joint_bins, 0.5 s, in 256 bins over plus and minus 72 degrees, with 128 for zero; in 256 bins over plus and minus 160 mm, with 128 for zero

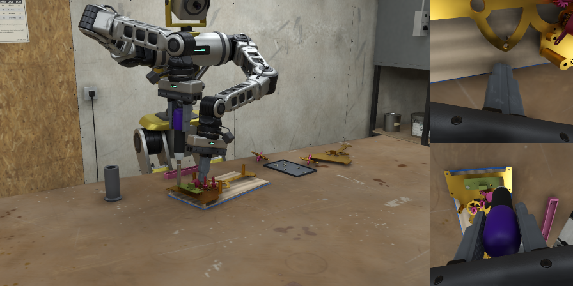R joints 114 36 -123 79 -67 80 97, 516 -245 198, -4 -2 -100, -89 -45 5, 34. L joints 71 -10 -93 58 -106 68 69, 456 -149 19, 7 -21 -98, -1 -98 21, 0. Torso joints 374. Base. Camera 1568 -702 450, -85 46 -25, 47 88 -1

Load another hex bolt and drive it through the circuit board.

128 128 128 128 128 128 128 57 128 128 128 128 128 128 128 0 128 128 128 128
